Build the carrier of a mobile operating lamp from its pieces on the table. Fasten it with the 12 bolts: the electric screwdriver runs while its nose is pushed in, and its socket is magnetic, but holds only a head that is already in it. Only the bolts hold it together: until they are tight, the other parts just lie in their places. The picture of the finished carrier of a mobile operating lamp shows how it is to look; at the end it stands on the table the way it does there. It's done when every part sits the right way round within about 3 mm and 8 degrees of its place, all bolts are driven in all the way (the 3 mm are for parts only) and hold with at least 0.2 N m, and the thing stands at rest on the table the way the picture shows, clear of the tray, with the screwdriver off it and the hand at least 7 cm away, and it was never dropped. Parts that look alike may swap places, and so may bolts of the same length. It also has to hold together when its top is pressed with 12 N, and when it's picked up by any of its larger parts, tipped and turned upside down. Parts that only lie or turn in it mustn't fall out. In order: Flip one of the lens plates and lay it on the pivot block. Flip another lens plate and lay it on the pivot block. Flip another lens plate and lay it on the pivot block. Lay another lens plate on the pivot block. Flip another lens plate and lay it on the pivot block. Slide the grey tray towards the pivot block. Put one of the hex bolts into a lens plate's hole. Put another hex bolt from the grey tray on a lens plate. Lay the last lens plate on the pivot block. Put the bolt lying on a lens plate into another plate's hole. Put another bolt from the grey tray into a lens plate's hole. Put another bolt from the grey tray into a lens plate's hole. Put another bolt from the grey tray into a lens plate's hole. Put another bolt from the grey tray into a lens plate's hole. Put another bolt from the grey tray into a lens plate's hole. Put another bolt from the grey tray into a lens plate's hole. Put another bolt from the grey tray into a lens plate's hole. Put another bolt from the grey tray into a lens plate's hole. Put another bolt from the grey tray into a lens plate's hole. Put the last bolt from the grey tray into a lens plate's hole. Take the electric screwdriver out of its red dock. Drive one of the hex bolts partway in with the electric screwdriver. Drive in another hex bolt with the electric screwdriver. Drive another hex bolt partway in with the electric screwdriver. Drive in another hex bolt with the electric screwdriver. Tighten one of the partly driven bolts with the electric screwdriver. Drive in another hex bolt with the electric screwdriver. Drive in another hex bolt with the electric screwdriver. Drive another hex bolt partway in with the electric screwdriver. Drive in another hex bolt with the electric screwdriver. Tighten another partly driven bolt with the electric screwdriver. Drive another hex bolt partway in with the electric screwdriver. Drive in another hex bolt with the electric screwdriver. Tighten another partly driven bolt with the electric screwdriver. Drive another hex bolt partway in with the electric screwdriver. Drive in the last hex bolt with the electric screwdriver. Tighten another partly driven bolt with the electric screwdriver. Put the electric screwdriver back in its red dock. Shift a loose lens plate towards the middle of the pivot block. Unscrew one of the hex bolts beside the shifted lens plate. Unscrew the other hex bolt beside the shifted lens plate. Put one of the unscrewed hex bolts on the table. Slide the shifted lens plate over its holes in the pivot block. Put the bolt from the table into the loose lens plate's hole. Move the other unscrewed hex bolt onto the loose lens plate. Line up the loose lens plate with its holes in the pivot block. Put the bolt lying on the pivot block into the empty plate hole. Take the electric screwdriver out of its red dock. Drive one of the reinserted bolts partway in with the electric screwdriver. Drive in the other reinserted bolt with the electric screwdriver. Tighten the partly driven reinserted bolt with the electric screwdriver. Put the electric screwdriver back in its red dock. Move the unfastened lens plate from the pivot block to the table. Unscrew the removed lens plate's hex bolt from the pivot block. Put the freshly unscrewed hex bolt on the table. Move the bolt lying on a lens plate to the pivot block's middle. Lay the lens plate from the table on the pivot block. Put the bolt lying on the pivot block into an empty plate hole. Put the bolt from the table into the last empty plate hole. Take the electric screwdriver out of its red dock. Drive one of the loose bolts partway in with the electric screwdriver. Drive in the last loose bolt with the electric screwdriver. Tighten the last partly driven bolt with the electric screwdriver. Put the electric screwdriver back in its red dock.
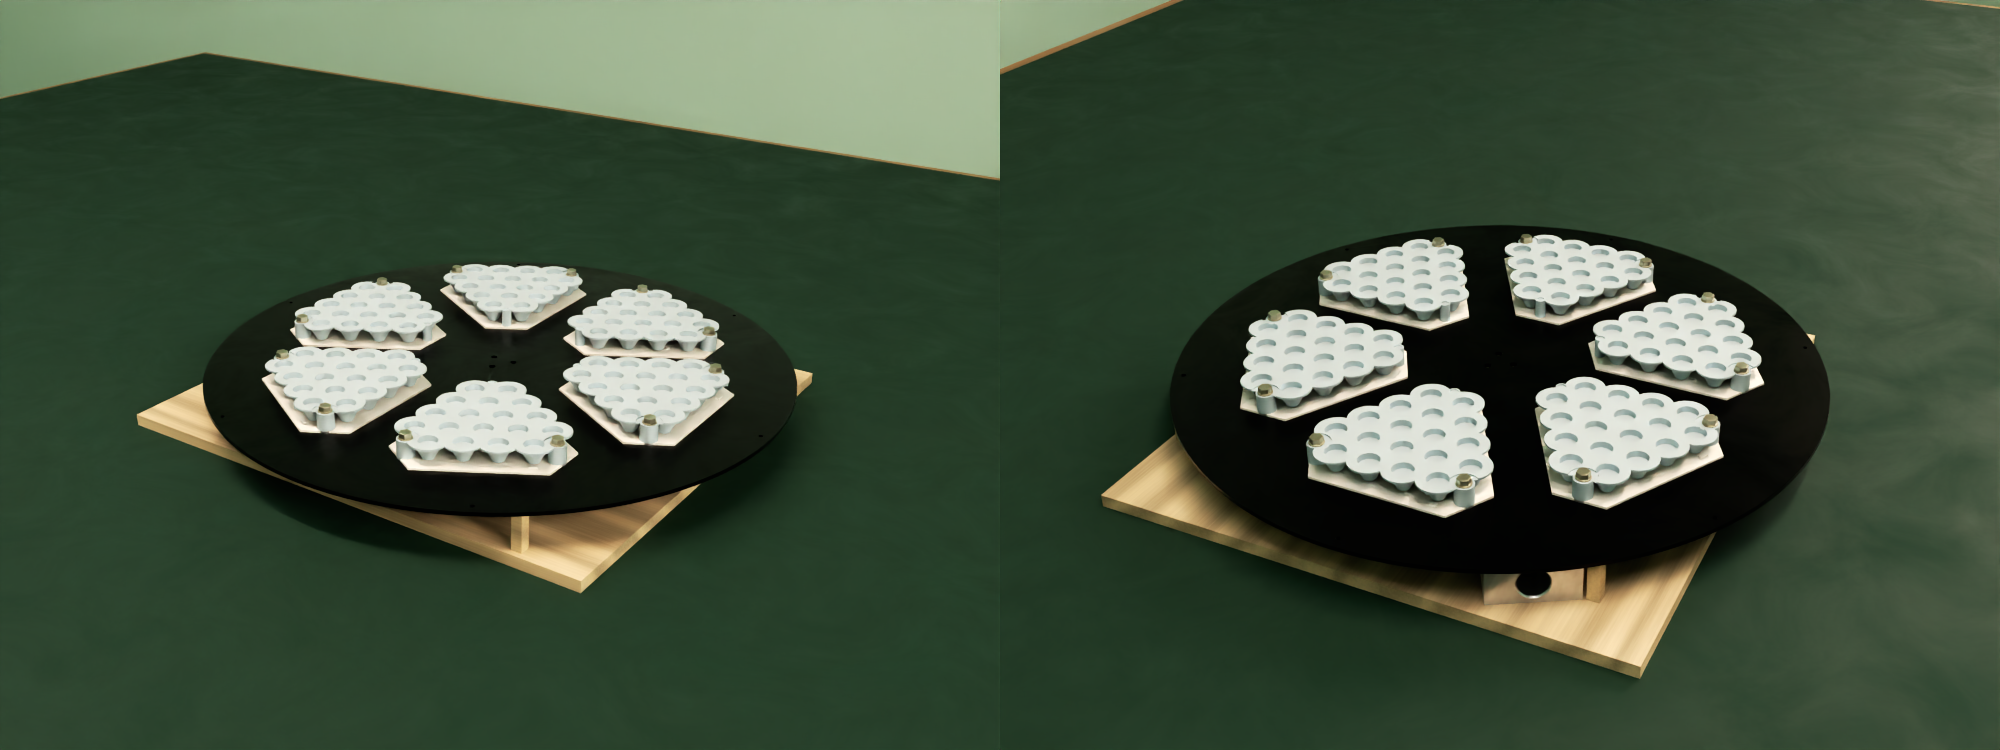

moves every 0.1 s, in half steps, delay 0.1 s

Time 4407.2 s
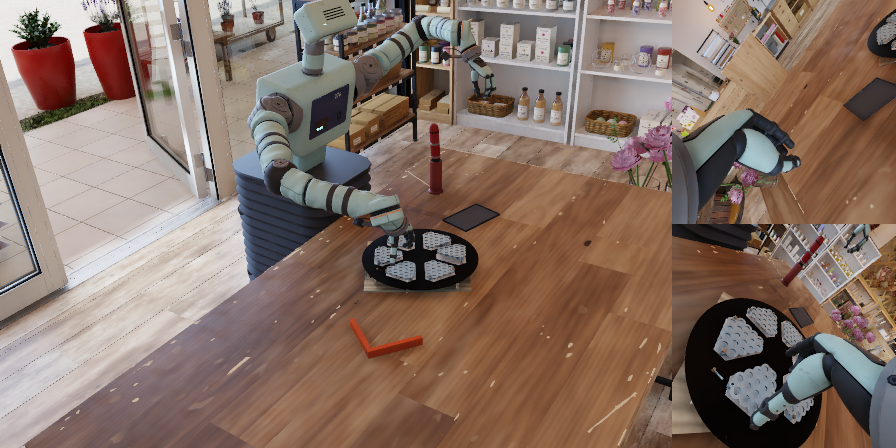C529 R525733625501600504556496583060t513490603i513588604m505537567e453681639 L606680766500600502433499574010t513473605i518449605m503450605e567647855

hold
Rm500500499
hold
Rt500506502i500497501
R499496504500506500500t500510499i500492500
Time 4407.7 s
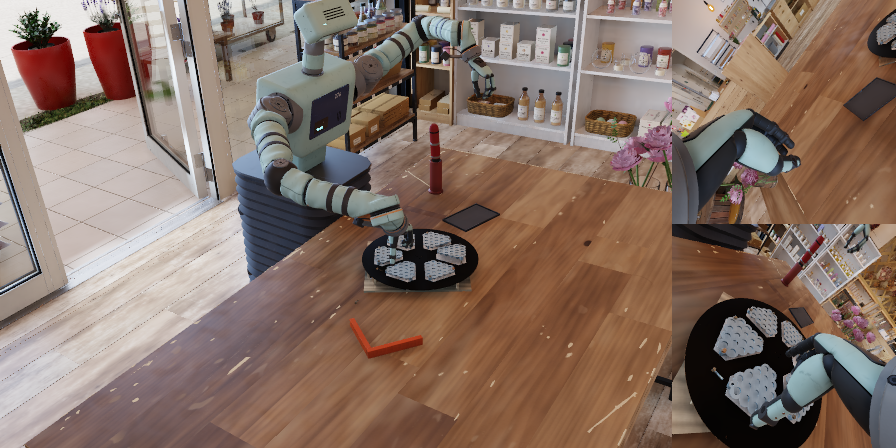C529 R525733625501600504556496583059t513490603i513587604m505537563e453681639 L606680766500600502433499574010t513473605i518449605m503450605e567647855

R499496507501512501500t500514493i500488494
R497496508503522500500t500513488i500488489
R500494511506530500500t500511488i500490487
R500494514507534501500t501511492i501490491
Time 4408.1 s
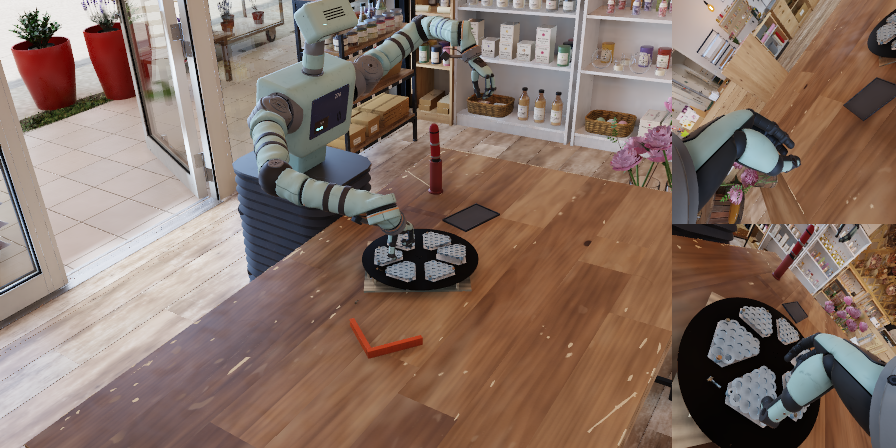C529 R525732627501600506569495572034t513507594i513571595m505537563e449680638 L606680766500600502433499574010t513473605i518449605m503450605e567647855

R501494516507536501500t501511496i501490496
R500494514506536500500t501509498i501490499
R500492514506536500500t501511499i501488500
R500494517507538501500t501508500i500495500
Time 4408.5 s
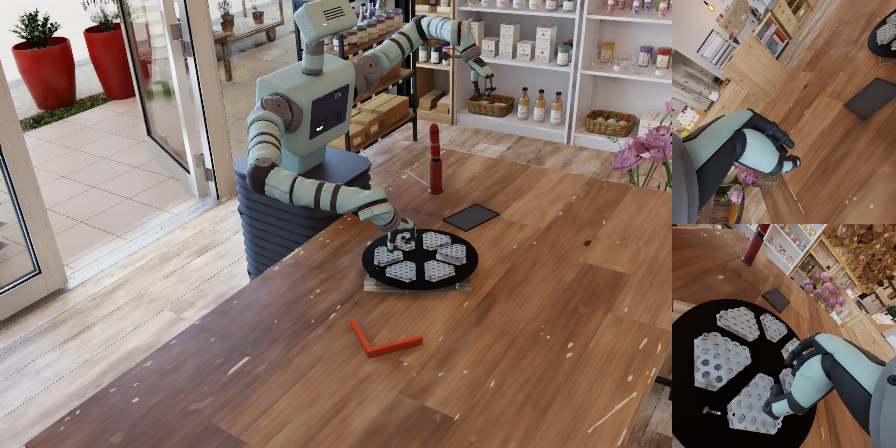C529 R526731630502599510586493550016t514519590i514559592m505537563e441679637 L606680766500600502433499574010t513473605i518449605m503450605e567647855

R501494516507538501500i501495500
R500492514506536500500t500504500i500497500
R498492516506536500500t499497499i501494498m500500499
R498494516507536501500t500506496i502486494m500500497
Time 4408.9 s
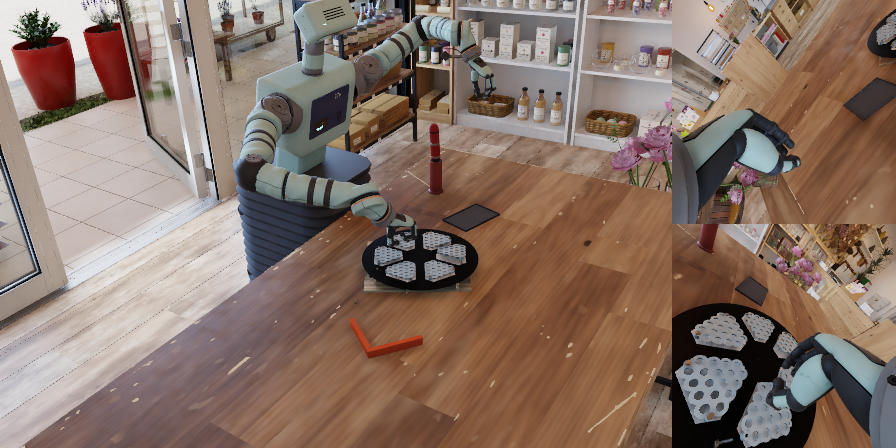C529 R527730634505599514597492523007t514525590i515553591m505537562e435675637 L606680766500600502433499574010t513473605i518449605m503450605e567647855

R500492514507536501500t502514492i504481489
R500492514504536501500t502517492m500500497
R498494513504536501500t500496503i498510505m500500502
R497494514507536501500t500494504m500500502
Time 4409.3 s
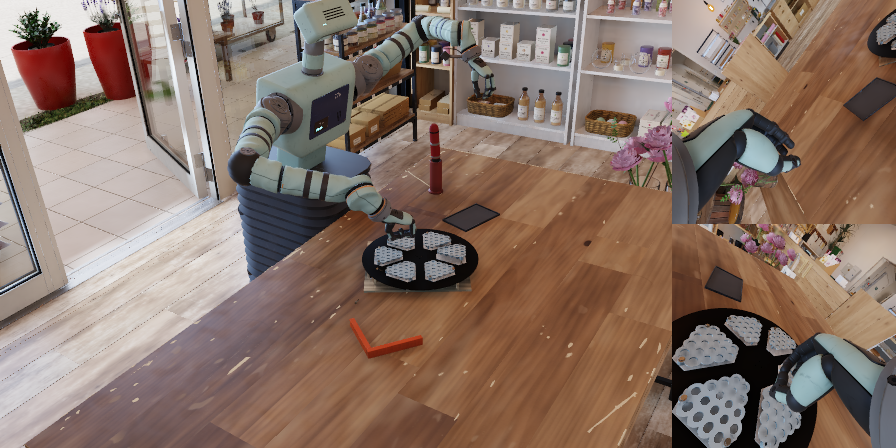C529 R527730637507598516600493494000t515533586i517542587m505537559e432670637 L606680766500600502433499574010t513473605i518449605m503450605e567647855

R496492516507538501500
R497494517506538500500m500500501
R498494516506536500500m500500501
R498494516506536503500
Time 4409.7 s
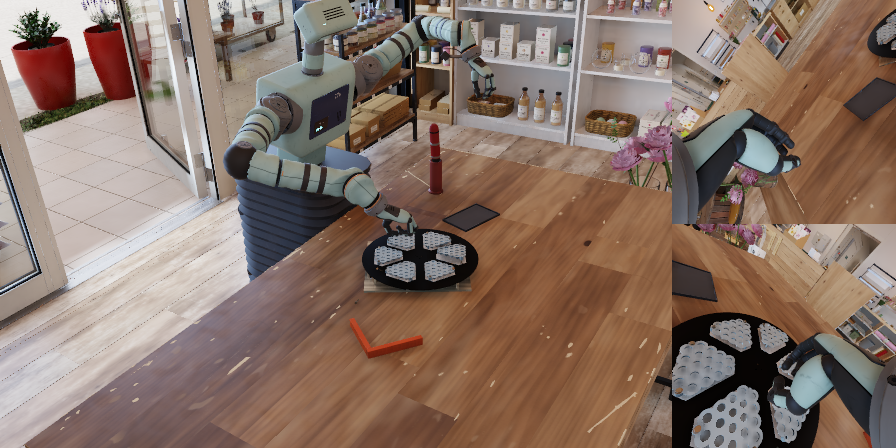C529 R527729641512598518594495466006t515526590i515553591m505536562e430667638 L605680766500600502433499574010t513473605i518449605m503450605e567647855

R498492516506538503500
R498492516507538501500
R498494516507538501500
R500496517507536501500
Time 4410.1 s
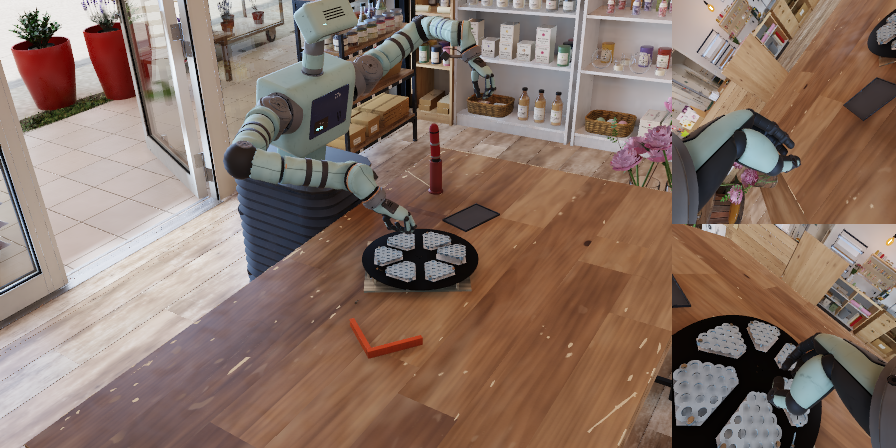C529 R528728644515597519581499441006t515526590i515553591m505536562e431667638 L606680766500600502433499574010t513473605i518449605m503450605e567647855

R501496516504534501500
R500494511503526500500
R499494507503518500500
R499496504
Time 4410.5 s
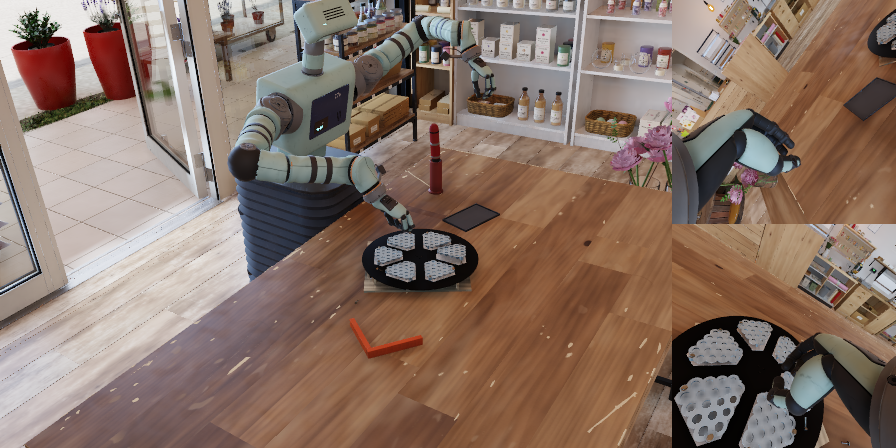C529 R528727646519596519567501426006t515526590i515553591m505536562e433669637 L606680766500600502433499574010t513473605i518449605m503450605e567647855

hold
hold
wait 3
Re500512500
Re496538501
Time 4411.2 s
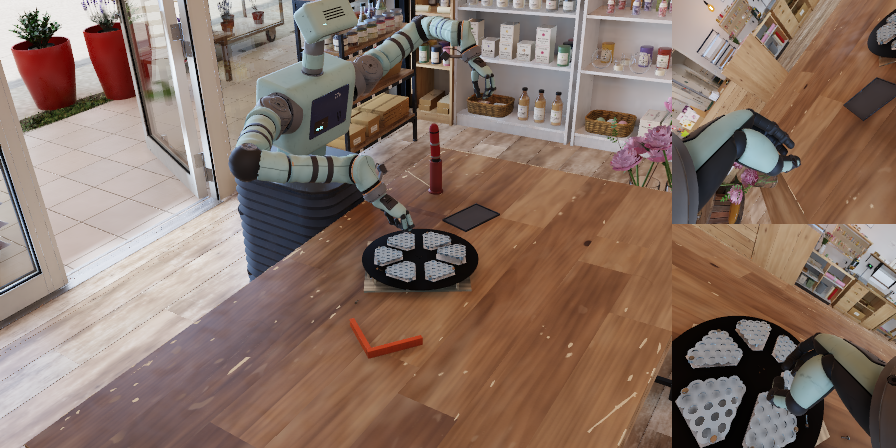C529 R529727646519596519566502425006t515526590i515553591m505536562e433670637 L606680766500600502433499574010t513473605i518449605m503450605e567647855

R497498503e491562506
Re493572510
Re496576513
R499500501e500584517
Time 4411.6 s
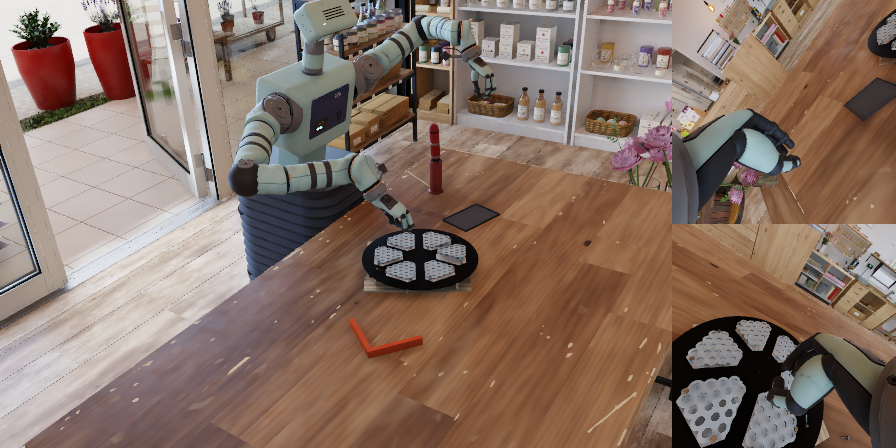C529 R528727646519596519566502425006t515526590i515553591m505536562e431684639 L605680766500600502433499574010t513473605i518449605m503450605e567647855

Re504590524
Re511592531
Re518594538
Re519574534
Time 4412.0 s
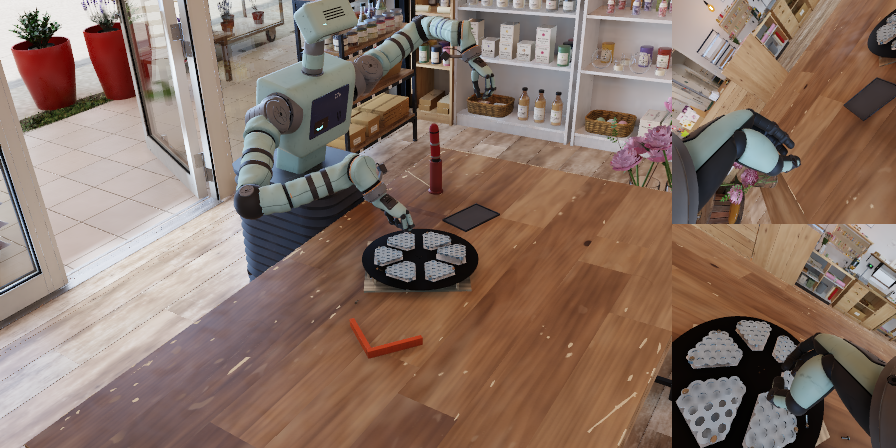C529 R529727646519596519566502425006t515526590i515553591m505536562e432704646 L606680766500600502433499574010t513473605i518449605m503450605e567647855

R499498501
hold
hold
hold
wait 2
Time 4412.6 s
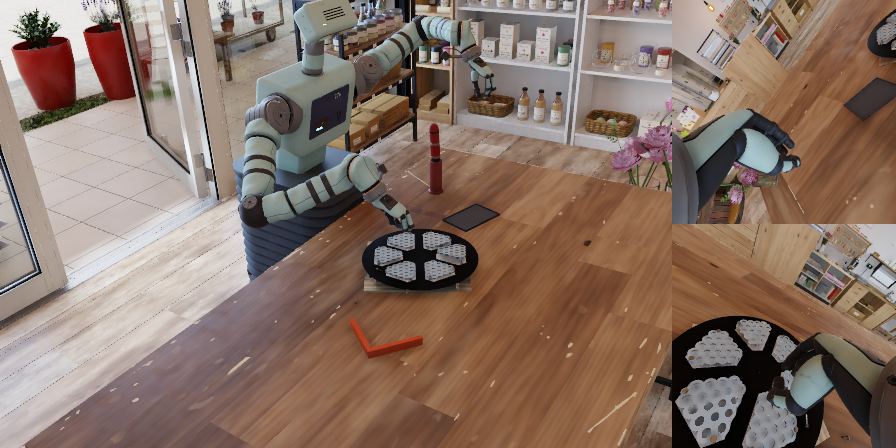C529 R529727646519596519566501425006t515526590i515553591m505536562e434708648 L606680766500600502433499574010t513473605i518449605m503450605e567647855

B499497502
B497489505
B494480509
B492472513
